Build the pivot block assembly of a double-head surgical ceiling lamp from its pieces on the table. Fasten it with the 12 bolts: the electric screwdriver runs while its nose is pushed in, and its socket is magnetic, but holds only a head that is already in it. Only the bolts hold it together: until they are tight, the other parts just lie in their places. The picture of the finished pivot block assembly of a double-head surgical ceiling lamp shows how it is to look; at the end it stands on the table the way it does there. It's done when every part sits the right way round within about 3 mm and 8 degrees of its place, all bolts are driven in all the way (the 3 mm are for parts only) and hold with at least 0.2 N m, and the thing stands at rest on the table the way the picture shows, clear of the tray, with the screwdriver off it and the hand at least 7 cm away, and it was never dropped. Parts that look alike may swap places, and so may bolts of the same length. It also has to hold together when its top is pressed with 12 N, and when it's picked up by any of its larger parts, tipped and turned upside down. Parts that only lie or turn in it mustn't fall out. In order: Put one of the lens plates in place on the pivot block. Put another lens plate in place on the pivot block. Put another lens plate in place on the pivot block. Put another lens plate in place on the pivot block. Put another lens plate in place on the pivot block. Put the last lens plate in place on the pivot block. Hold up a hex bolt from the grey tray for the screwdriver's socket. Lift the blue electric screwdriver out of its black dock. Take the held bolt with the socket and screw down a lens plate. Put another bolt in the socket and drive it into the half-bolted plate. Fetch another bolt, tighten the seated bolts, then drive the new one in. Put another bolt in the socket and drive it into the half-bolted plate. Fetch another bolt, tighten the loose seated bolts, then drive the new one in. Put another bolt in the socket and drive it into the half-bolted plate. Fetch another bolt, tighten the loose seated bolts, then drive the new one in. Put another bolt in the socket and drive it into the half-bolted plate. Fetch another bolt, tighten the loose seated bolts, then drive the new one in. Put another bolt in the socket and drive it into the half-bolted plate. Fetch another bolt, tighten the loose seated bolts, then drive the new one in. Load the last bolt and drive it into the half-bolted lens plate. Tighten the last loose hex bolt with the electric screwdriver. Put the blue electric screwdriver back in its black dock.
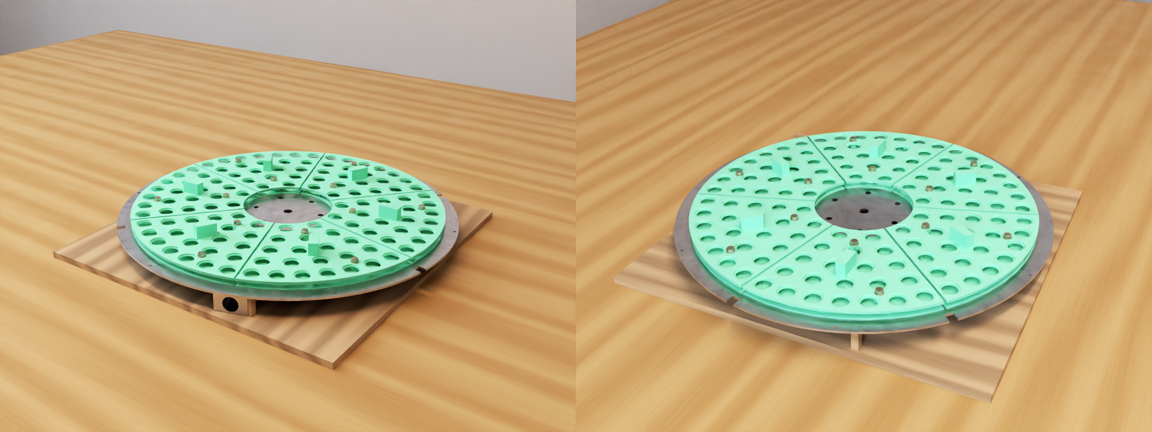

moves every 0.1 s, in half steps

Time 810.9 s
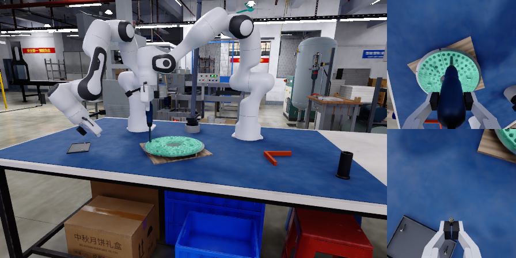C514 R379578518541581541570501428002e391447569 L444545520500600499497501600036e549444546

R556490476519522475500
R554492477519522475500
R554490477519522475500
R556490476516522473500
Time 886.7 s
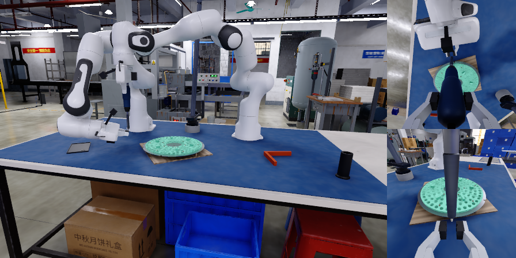C514 R422570503595517525526500403014e384462556 L422523503500600499490501599036e537456538

L498484500500508500500
L499488502500508500500
L500492502500508500500
L502494500500506500500
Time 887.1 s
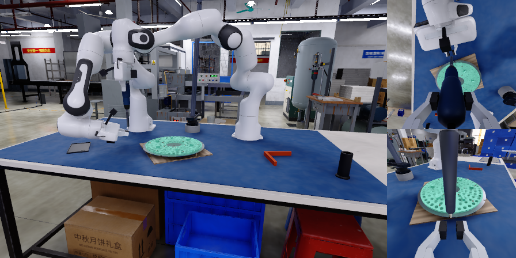C514 R422570503595517525526500403014e384462556 L421521504500600499495501600036e537456539

hold
hold
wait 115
R498500500500500500494
R491500498500500502500 L509498510
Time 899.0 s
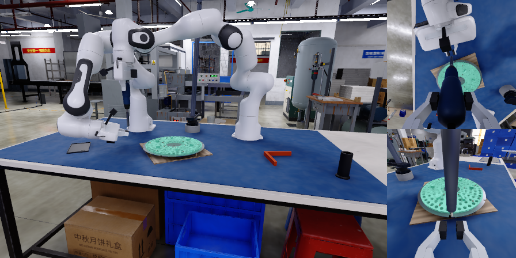C514 R422570503595517525526500403014e384462556 L422520503500600499497501600036e537456538

R480502495499500506500 L520498522
R458506490495500514500 L537500542
R441508486493500520500 L555506559
R436510489491498529500 L565514571
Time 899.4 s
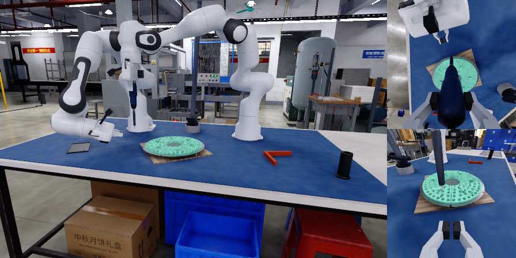C514 R414571502593527525526500403005e383461557 L429521512499600499497501600036e544447544

R442510498490498533500 L569524572
R448512505490498535500 L569530574
R446512507490498535500 L569532572
R449512508490498535500 L567532572
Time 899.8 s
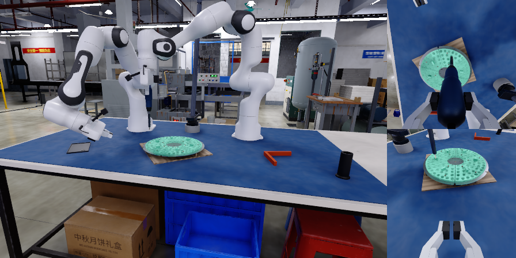C514 R401574502583550523527500404005e386456561 L444528527499600499497501600036e555437557

R448510506488498536500 L566530570
R450510506488496536500 L558526562
R450510506488496536500 L550524552
R448512506490498535500 L536526539
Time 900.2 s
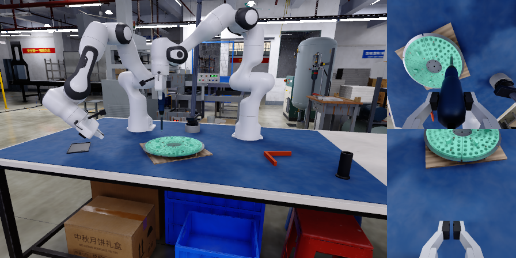C514 R390576504567571520529500404005e390450566 L457534541499600499497501600036e562433571

R448510506488498536500 L523530525
R448512506488498536500 L513528513
R450510504488498536500 L506520509
R450512506488498536500 L503508503
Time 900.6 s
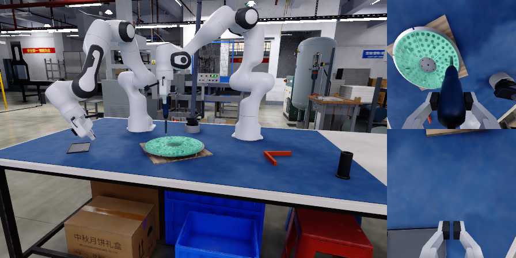C514 R379578505546587514530500405005e392446570 L461540544500600499497501600036e563433573

R450512506488496536500 L500502502
R450514506488496536500
R452516506488498536500
R460522506490498533500
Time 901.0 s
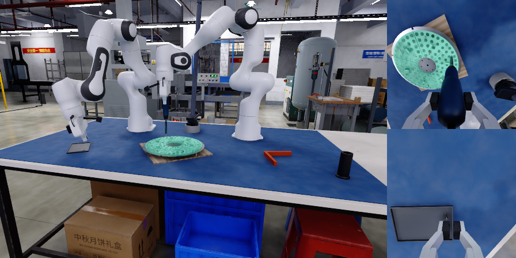C514 R368581506522597507532499405005e395445572 L461540545500600499497501600036e563433572

R470528503489498531500
R480530503492498525500
R488526501493498520500
R492518500496500515500
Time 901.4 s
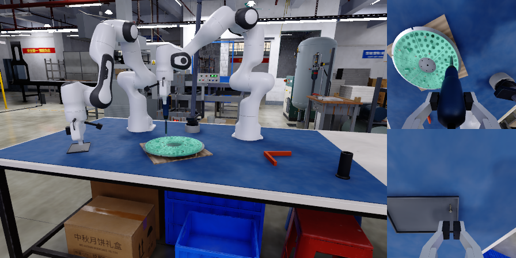C514 R363586507504600501533499406005e397447568 L461540545500600499497501600036e563433572

R496512501496500509500
R498508500
hold
hold
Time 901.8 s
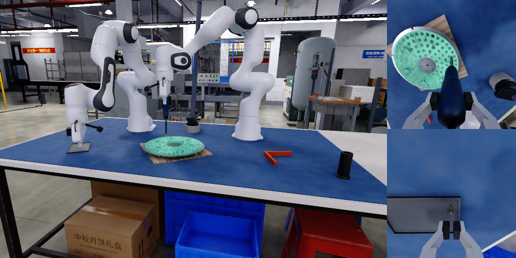C514 R362588507500600499533499406005e397448567 L461540545500600499497501600036e563433572

hold
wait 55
R500498502500496502500 L500502502
R500498502500490502500 L502506501
R502500501500482500500 L502508501
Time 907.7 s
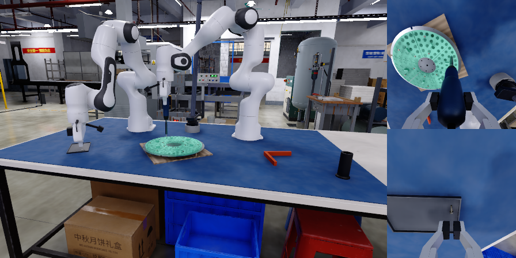C514 R362588507499600499538500408005e398447567 L461542545500600499497501600036e563433572

R502502501500472500500 L500506500
R504500501500466500500 L498504500
R504500501500464500500 L500504500
R505500503500464500500 L500502500
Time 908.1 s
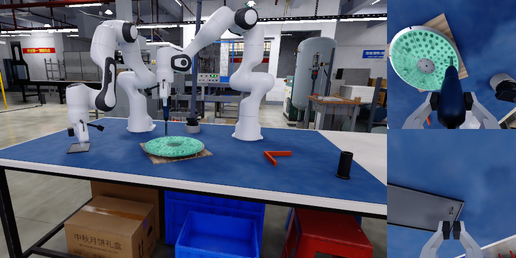C514 R363588507499600499561500421005e396447568 L461543545500600499497501600036e562433571

R505500503500464500500 L500502500
R502498501500464500500 L500502500
R502500501500464498500 L500502500
R503500503500464498500
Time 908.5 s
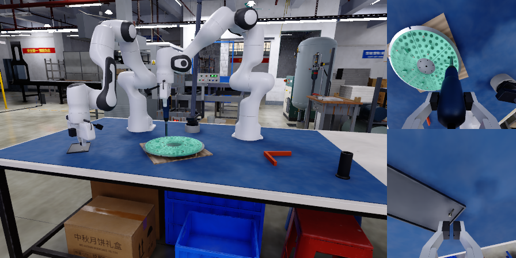C514 R364588508500600499580499440005e394447569 L461544545500600499497501600036e562433570

R505500503500464500500
R507500502500466500500
R505500503500468500500
R502500501500472500500
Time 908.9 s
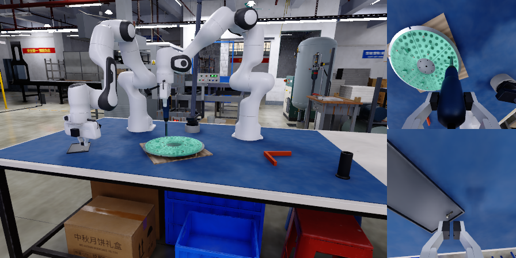C514 R365588508500600499593500463005e393446570 L461544545500600499497501600036e562433570

R502500501500478500500
R502500501500484500500
R502500500500490500500
R500500500500482500500
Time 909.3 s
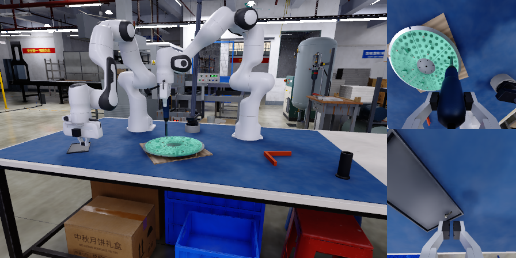C514 R365588508500600499597500475005e392446570 L461544545500600499497501600036e562433570

R498500500500464500500
R498500500500438500500
R500500500500416500500
R500500500500404500500
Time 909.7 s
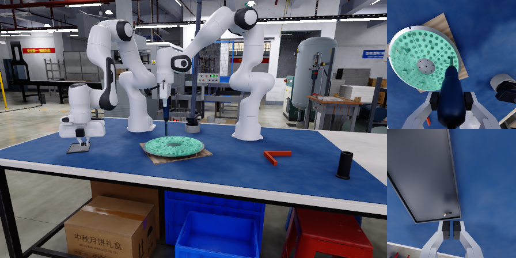C514 R365588508500600500598500517005e389446571 L461544545500600499497501600036e562433570

R500500500500402498500
R500500500500402498500
R500500500500402500500
R500500500500402500500
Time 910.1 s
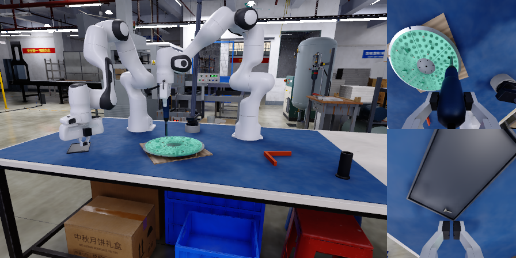C514 R365588508500600500552500586005e384446573 L461544545500600499497501600036e562433570

R500500500500402498500
R500500500500402498500
R500500500500404500500
R500500500500422500500
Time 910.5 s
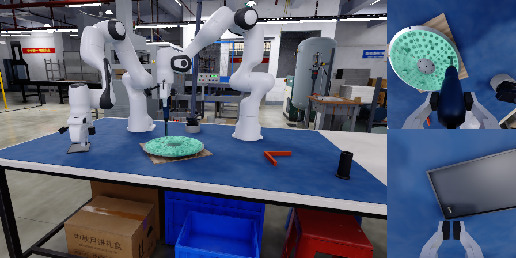C514 R366588508499600501481499598005e378447576 L461544545500600499497501600036e562433570

R500500500500446498500
R500500500500470498500
hold
R500500500
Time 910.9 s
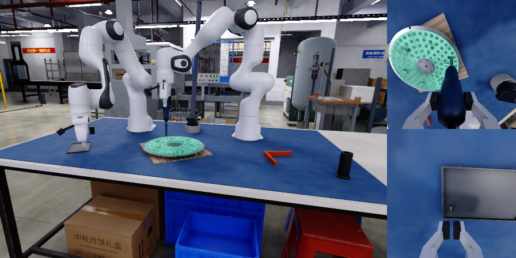C514 R365588508500600500462500592005e376447577 L461544545500600499497501600036e562433570

hold
hold
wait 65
R500502500 L500500500
R500512500500502500500
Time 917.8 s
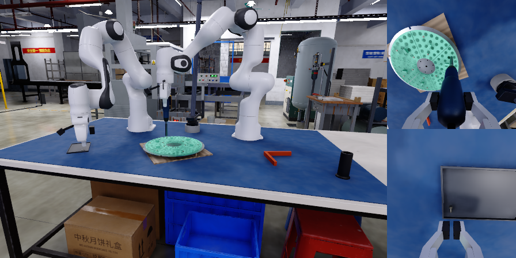C514 R365588508500600500463500593005e376448577 L461544545500600499497501600036e562433570

R502522500 L500500502
R502524501500502500500 L498502500
R500520500 L498502500
R500514500 L500502500
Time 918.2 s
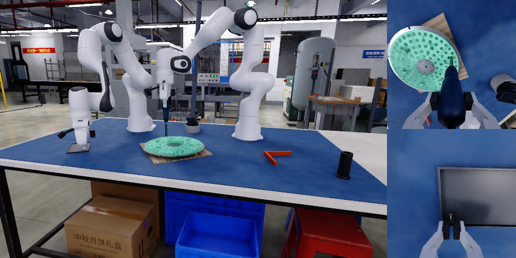C514 R366592508500600500464500593005e375450574 L461544545500600499497501600036e561433570

R499510502 L500502500
R500506500 L500502500
L500502500
R500502500
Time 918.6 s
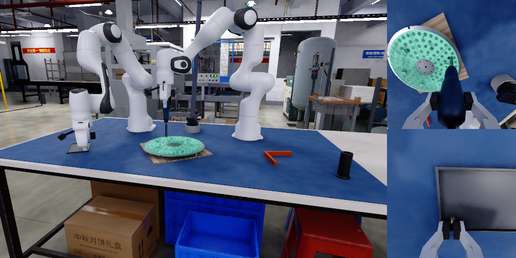C514 R366594508500600500464500593005e374451572 L461545545500600499497501600036e561433569

hold
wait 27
L500502500
L500504500
R500500498 L502506500
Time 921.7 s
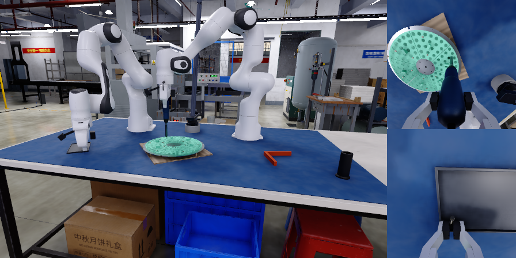C514 R366594508500600500464500593005e374451572 L461545545500600499497501600036e561433569

L502506500
R498500499 L502506500
R496500499 L500506500
hold
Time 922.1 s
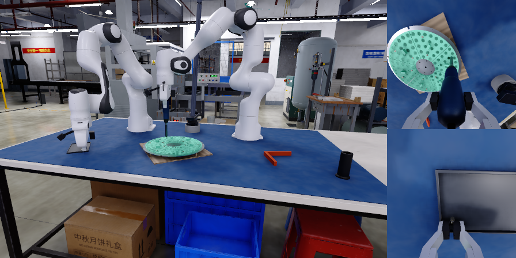C514 R365594508500600500464500593005e374451572 L461546545500600499497501600036e561434569

L500506500
R500500500500500500495
L502506500
hold
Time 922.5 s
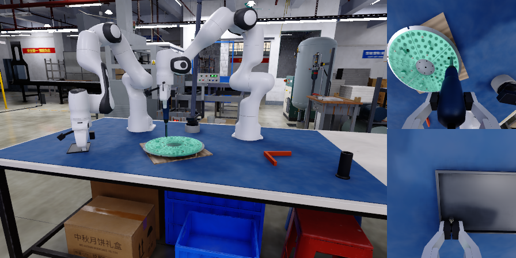C514 R365594508500600500464500593002e374452572 L461546545500600499497501600036e561434569

hold
hold
hold
hold
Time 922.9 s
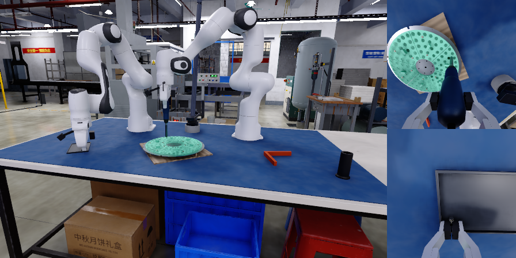C514 R365594508500600500464500593002e374452572 L461546545500600499497501600036e561434569

hold
L500506502
hold
L502506500
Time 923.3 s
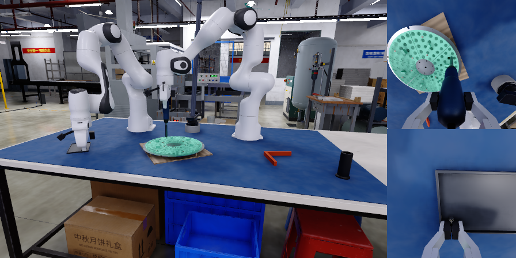C514 R365594508500600500464500593002e374452572 L461546545500600499497501600036e561434569

L502506500
hold
hold
hold
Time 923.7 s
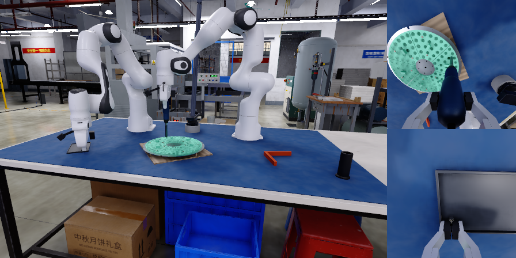C514 R365594508500600500464500593002e374452572 L461546545500600499497501600036e561434569

hold
hold
hold
hold
